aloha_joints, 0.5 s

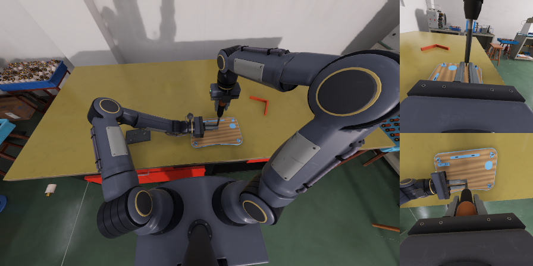R joints -35 22 -20 96 -13 69 21, 439 -139 255, 0 0 -100, 0 -100 0, 34. L joints 14 73 27 100 72 42 17, 439 -131 103, 0 -100 -8, -100 0 1, 9. Torso joints 481. Base. Camera 41 -6 718, 51 -5 -86, -9 -100 0
[0.237, 1.275, 0.468, 1.737, 1.254, 0.732, 0.305, 0.08, -0.608, 0.384, -0.357, 1.677, -0.221, 1.205, 0.360, 0.31, 0.481, 0.000, 0.000, 0.000]

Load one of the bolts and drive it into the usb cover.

[0.244, 1.267, 0.468, 1.748, 1.262, 0.722, 0.298, 0.06, -0.621, 0.371, -0.353, 1.639, -0.224, 1.260, 0.366, 0.22, 0.481, 0.000, 0.000, 0.000]
